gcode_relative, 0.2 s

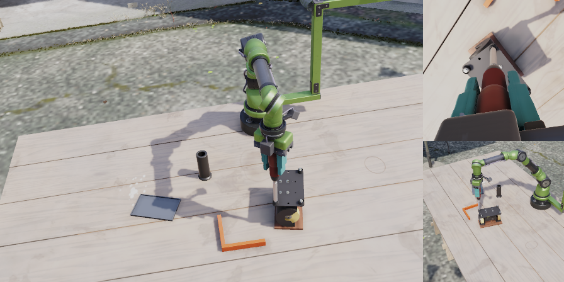R 511 -55 249, 2 0 -100, -65 -76 -1, 35. Camera 1516 -245 1210, -77 2 -64, 11 99 -11

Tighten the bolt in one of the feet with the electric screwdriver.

G91 G1 X1.0 Y-0.1 Z0.1 A0.0 B0.0 C0.0 S0.2
